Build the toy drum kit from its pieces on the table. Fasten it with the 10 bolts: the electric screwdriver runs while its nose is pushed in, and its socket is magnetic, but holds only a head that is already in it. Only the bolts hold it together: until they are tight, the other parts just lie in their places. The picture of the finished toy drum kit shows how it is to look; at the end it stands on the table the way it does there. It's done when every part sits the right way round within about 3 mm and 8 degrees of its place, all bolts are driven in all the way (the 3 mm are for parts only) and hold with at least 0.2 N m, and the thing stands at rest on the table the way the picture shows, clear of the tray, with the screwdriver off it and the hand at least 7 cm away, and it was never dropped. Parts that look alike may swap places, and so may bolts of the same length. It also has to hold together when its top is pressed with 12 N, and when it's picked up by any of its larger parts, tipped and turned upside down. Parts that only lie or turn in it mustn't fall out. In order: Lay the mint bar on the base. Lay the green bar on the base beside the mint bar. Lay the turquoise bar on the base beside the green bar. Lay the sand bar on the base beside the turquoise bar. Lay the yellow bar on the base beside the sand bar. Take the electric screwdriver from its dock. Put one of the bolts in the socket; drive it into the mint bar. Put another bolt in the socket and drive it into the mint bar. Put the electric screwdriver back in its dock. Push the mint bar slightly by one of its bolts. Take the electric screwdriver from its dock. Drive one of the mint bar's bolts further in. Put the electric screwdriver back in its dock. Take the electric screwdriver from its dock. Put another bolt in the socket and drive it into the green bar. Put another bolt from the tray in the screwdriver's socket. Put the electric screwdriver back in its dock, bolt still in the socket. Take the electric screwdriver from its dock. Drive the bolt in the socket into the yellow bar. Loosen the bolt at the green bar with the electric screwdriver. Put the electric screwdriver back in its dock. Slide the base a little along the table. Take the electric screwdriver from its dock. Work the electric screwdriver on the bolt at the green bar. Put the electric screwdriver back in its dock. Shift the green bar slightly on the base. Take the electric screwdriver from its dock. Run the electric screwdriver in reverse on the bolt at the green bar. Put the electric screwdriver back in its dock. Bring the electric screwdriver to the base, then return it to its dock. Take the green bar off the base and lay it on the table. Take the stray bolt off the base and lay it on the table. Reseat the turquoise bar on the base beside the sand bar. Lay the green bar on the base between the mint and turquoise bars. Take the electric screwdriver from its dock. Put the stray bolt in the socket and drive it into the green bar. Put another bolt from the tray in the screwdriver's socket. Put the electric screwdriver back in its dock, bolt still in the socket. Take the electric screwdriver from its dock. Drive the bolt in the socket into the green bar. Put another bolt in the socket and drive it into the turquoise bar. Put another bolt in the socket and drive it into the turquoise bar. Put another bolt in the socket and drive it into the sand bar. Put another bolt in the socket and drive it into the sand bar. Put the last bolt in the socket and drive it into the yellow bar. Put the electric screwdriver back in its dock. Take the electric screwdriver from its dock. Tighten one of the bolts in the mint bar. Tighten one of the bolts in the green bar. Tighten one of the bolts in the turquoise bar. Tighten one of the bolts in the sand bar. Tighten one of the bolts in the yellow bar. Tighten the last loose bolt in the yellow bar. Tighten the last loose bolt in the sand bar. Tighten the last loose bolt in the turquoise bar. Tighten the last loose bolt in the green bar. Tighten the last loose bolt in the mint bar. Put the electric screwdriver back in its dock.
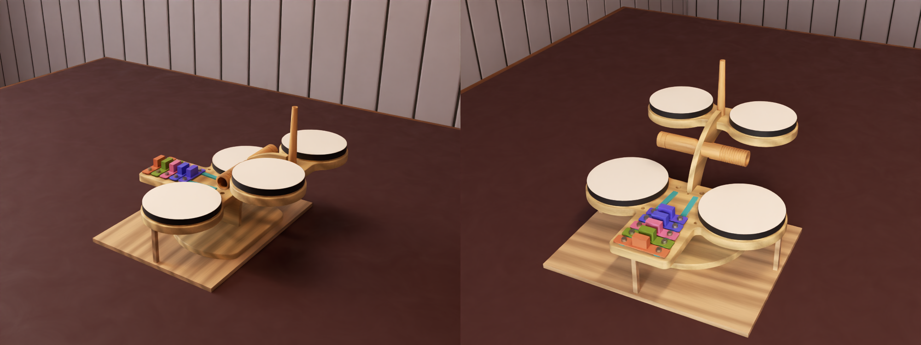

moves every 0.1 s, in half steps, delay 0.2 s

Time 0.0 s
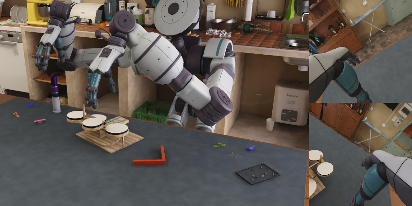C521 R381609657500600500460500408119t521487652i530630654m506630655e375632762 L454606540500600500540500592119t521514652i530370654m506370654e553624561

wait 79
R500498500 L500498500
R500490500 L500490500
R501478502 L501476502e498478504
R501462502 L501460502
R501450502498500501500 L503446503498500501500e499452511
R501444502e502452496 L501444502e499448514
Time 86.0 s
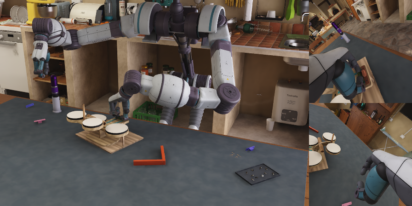C521 R365630670500600500495500400011t524536634i526580636m508554593e370613803 L456678652500600500576500435001t524457633i527426635m509446583e581649645

hold
hold
hold
hold
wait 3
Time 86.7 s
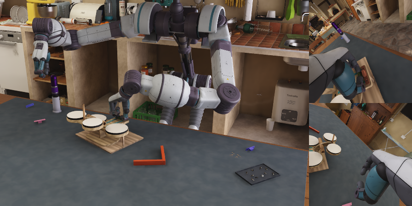C521 R365630670500600500495500400011t524536634i526580636m508554593e370613802 L456678652500600500576500435001t524457633i527426635m509446583e581649645

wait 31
Re498490505
Re495470512
Re492456515
Re492456515
Re494458514
Re496460514
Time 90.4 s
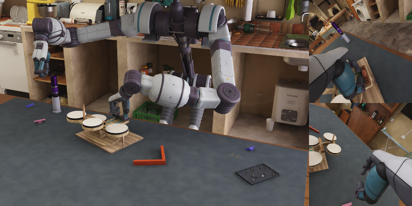C521 R365630670500600501495501400011t524536634i526580636m508554593e369606804 L456678652500600500576500435001t524457633i527426635m509446583e581649645

Re497464511
R500500500e497468511
Re498470508
Re498474508
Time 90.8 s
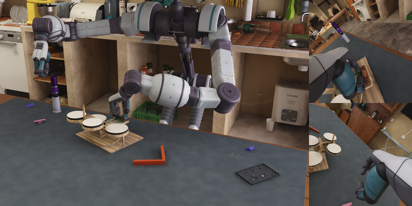C521 R365630670500600501495501400011t524536634i526580636m508554593e368598806 L456678652500600500576500435001t524457633i527426635m509446583e581648646

Re498476508
Re498480505 Li500503499
Re499478507
hold
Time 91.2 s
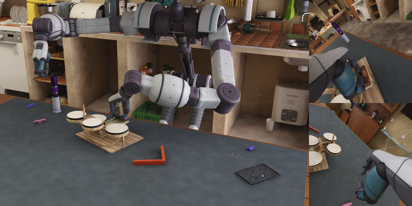C521 R365630670500600501495501400011t524536634i526580636m508554593e368594807 L456678652500600500576500435001t524457633i527426635m509446583e581649645

Re500482504
hold
Re500480504
hold
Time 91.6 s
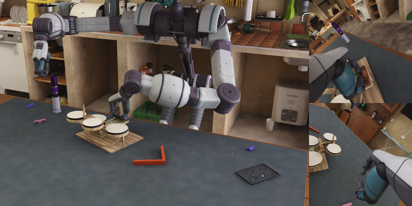C521 R365630670500600500495500400011t524536634i526580636m508554593e368590808 L456678652500600500576500435001t524457633i527426635m509446583e581648646

Re500482504
Le498508496
Re500482504
Le499508498
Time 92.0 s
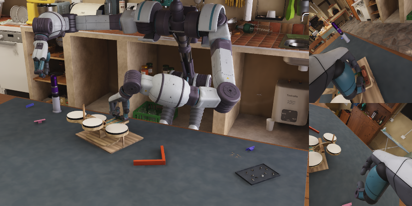C521 R365629670500600500495500400011t524536634i526580636m508554593e368587808 L456678652500600500576500435001t524457633i527426635m509446583e581648646

R497492499498500501500e500474504 Li500501500
Li500502499e499512498
Re500474504
Le499512498
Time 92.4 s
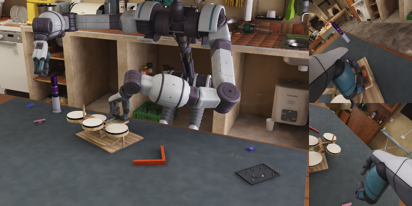C521 R365630670500600500496500400011t524535634i526580636m508554593e368584809 L456678652500600500576500435000t524457633i527426635m509446583e581647646

Re499476503
Le499512498
Re501476502
Le499510498
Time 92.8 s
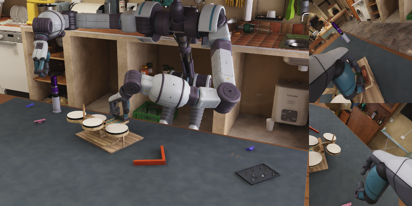C521 R365629670500600500495500400011t524535634i526580636m508554593e368582809 L456678652500600500576500435000t524457633i527427634m509446583e581647646

Re501476502 Li500501500
Le499514498
Re501472502
Lt500498500i500501500e499516498
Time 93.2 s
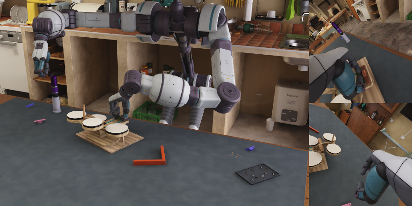C521 R365629670500600500495500400011t524535634i526580636m508554593e368580809 L457678652500600500576500435000t524456632i527427634m509446583e581647646

Re501472502
Le499514498
Re501472502 Li500501500
R502514504 Lt500499500e499514498
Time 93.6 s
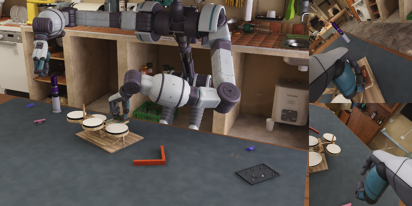C521 R365629670500600500495500400011t524535634i526580636m508554593e368577809 L456678652500600500576500435000t524454632i527428634m509446583e581647646

Re503470501
Li500501500e500516500
Re503468501 Lm500499500
Re503474501 Lt500499500e500516500
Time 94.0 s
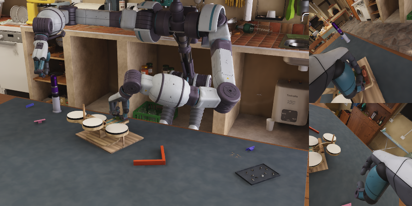C521 R365629670500600500495500400011t524535634i526580636m508554593e368574809 L456678652500600500576500435000t524453632i527429634m509446583e581647646

Re504464500
Re503478501 Li500501500
Re504464503
Re504468498 Lt500499500
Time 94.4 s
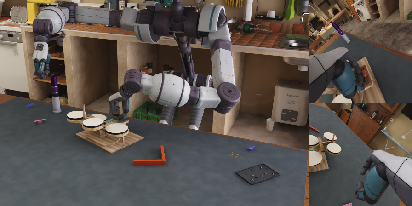C521 R365632670500600500496500400011t524535634i526580636m508554593e369570809 L457679652500600500576500435000t524452632i527430634m509445583e581649645

hold
Li500501500
hold
Lt500499500
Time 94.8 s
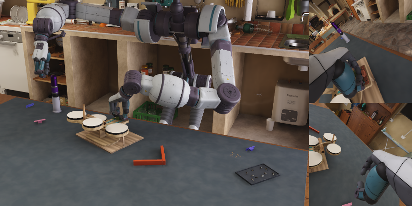C521 R365630670500600500495500400011t524535634i526580636m508554593e369567809 L457678652500600500576500435000t524452632i527431634m509445583e581649645

hold
hold
Li500501500
hold
Lt500499500
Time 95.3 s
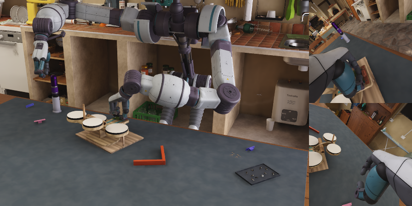C521 R365630670500600500495500400011t524535634i526580636m508554593e369566809 L456678652500600500576500435000t524451632i528432634m509445583e581649645

R498500501500498500500
R498506501500492500500 Lt500503500i499497500m500501502
R496514500500482500500 L502498499t500510501i499491501m500501506
R490526498500468500500e496514488 L500496500t500513502i498488501m500500508
R486536499500456500500 Lt500512502m500500507
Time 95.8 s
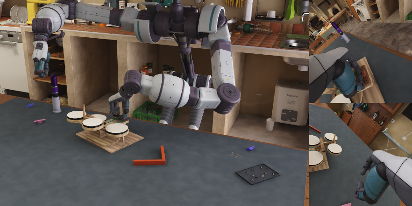C521 R365631670500600500502500400011t524535634i526580636m508554593e369567808 L457678652500600500576500435000t524454633i527428634m509446586e581649645

R485544501499446498500 Lt500508501
R484546500499438498500 L499498498t500505499
R482550500500432500500 L502496499
R481550499500430500500 L502494499t500501499
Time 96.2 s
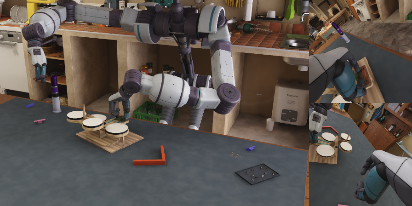C521 R361641670500600499544500410011t524535634i526580636m508554593e368569802 L456678652500600500576500435014t524467634i526419635m509446593e581649645

R478550501502430499500 L502486499t500499499
R476552502502430499500e497502409 L504474498t500498499
R477554503502430499500 L512462493500496500500t500498499
R479556502500430500500 L525458487500488500500t500498499
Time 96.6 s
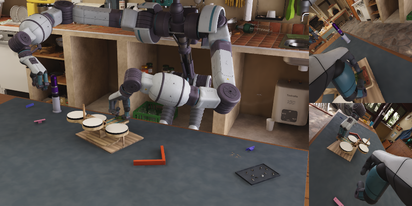C521 R357650670500600499578499438011t524535634i526580636m508554593e366570786 L457675652500600500576500435013t524466633i526419635m509446593e581647644

R483562502503430501500e505540407 L543460479500480500500
R485564501503432501500e508552409 L561458465500472500500t500499500e570486495
R481572503504430503500 L576464455502468499500t500499501
R475574504501424502500 L582460445501464502500
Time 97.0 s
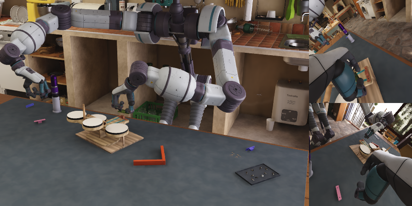C521 R354662671501600499598499483011t524535634i526580636m508554593e367577768 L465667647501600500584499445011t524464632i526419635m509446593e590646643

R480584509504430503500 L592480451502462499500t500500501
R482564500504442503500e522526422 L593468448500460500500t500500501
R488546499502456504500 L591466454500462500500e600474513
R494532501503470505500 L589470455500464500500
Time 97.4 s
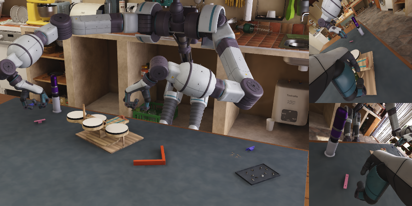C521 R349677671502600499595498531011t524535634i526580636m508554593e371585750 L483659636500600500595500470011t524464633i526419635m509446593e611641644

R496514502502486504500 L585464452500464500500
L585472455502462499500
L586470449500462500500
R498500501501500502500 L593470448499462498500
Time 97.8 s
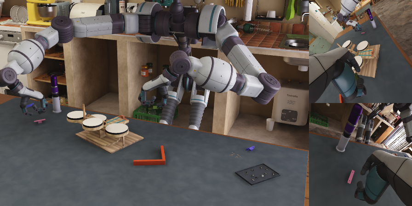C521 R349681671501600500590499544011t524535634i526580636m508554593e373587745 L504651625500600500600500501011t524464634i526419635m509446593e630635649

L593466446499462498500
L588466444500460500500
L583466444500460500500
L583466444500462500500e562456526
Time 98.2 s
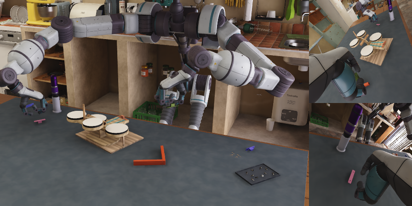C521 R349681671501600500590499544011t524535634i526580636m508554593e373587745 L523644614500600500596500529011t524464634i526419635m509446593e647628655

L585464443499462498500
L589464441499460498500
L587466447500462500500
L585468450500464500500t500500499
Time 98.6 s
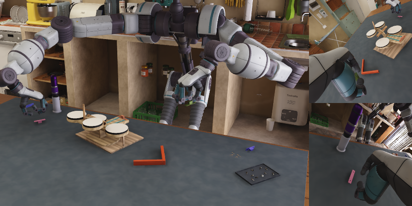C521 R348682671501600500590499544011t524535634i526580636m508554593e373587745 L538638603500600500586500551011t524464634i526419635m509446593e659619660

L581470452499464498500
L580468450499462498500
L576470455499464498500
L572474461499468498500e530464522
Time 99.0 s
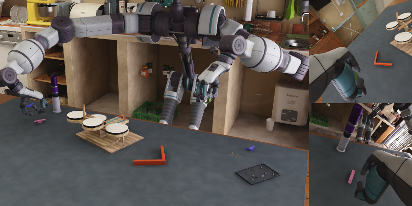C521 R348681671501600500590499544011t524535634i526580636m508554593e373587745 L556631593500600500569500572011t524464633i526419635m509446593e668612666

L556482473499476498500
L536488483499486498500
L516498492500494500500t500501500
L504498495t500501501
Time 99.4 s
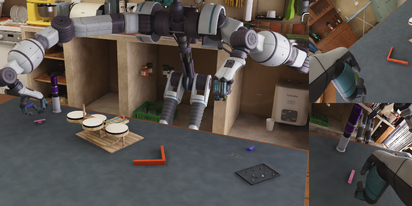C521 R349681671501600500590499544011t524535634i526580636m508554593e373586745 L568627587500600500555500584011t524464633i526419635m509446593e673607670

hold
hold
hold
Lt500499500
